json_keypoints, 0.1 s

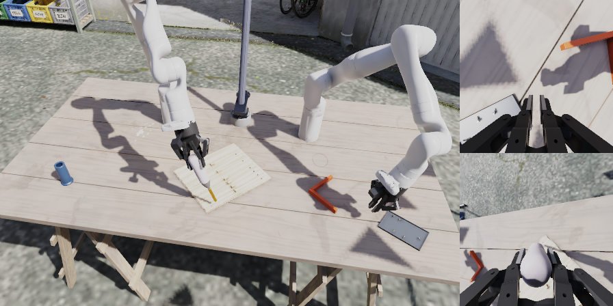R 547 -81 227, 35 30 -89, -5 -94 -33, 35. L 502 550 74, 0 -24 -97, -84 -53 13, 11. Camera 1323 159 1017, -72 -12 -68, -16 99 0
{"right": {"points": [505.5, -116.3, 333.8, 548.8, -54.9, 236.3, 546.1, -106.8, 218.0]}, "left": {"points": [502.2, 578.6, 190.3, 488.8, 542.2, 75.7, 514.8, 558.5, 71.7]}}

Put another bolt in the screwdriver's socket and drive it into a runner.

{"right": {"points": [512.2, -124.0, 329.2, 555.7, -68.3, 229.6, 553.2, -111.1, 214.9]}, "left": {"points": [519.5, 617.2, 186.1, 507.0, 590.9, 68.6, 531.2, 610.2, 65.9]}}
